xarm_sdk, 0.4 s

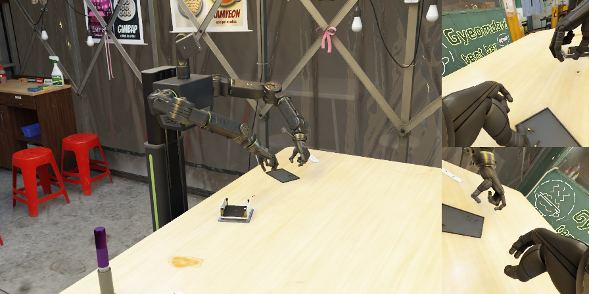R 561 -90 103, 2 7 -100, 89 46 6, 20, tips 13 23 105, 20 56 105, 6 56 105, -9 34 55, -18 34 49. L 602 88 68, -22 -36 -91, -86 51 0, 29, tips 13 -10 91, 13 -68 91, 5 -37 62, -8 -34 55, -18 -33 50. Base. Camera 1493 -1760 837, -55 78 -31, 83 56 -5
right.set_servo_cartesian([561.4, -89.5, 102.8, 176.8, -3.2, 117.5])
right.set_gripper_position(210)
right.move_thumb(12.5, 23.4, 104.9)
right.move_index(20.2, 55.6, 105.3)
right.move_middle(5.8, 56.2, 105.3)
right.move_ring(-8.6, 33.6, 55.3)
right.move_little(-18.3, 33.9, 48.7)
left.set_servo_cartesian([602.3, 88.0, 68.0, 179.9, -24.9, -120.6])
left.set_gripper_position(311)
left.move_thumb(13.2, -10.4, 91.0)
left.move_index(12.9, -68.2, 91.1)
left.move_middle(5.3, -36.6, 62.3)
left.move_ring(-8.4, -33.6, 55.4)
left.move_little(-17.6, -32.8, 50.1)
base.move(0.0, 0.0, 0.0)

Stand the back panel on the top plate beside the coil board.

right.set_servo_cartesian([561.4, -88.7, 102.9, 176.8, -3.2, 117.5])
right.move_index(20.1, 55.1, 105.4)
right.move_middle(5.7, 56.4, 105.1)
right.move_ring(-8.6, 33.6, 55.4)
right.move_little(-18.2, 33.9, 48.8)
left.set_servo_cartesian([602.5, 88.9, 67.9, 180.0, -24.9, -120.6])
left.move_thumb(13.3, -10.3, 91.0)
left.move_index(12.8, -68.3, 91.1)
left.move_middle(5.3, -36.6, 61.7)
left.move_little(-17.3, -32.8, 50.1)
base.move(14.4, 112.4, 0.0)
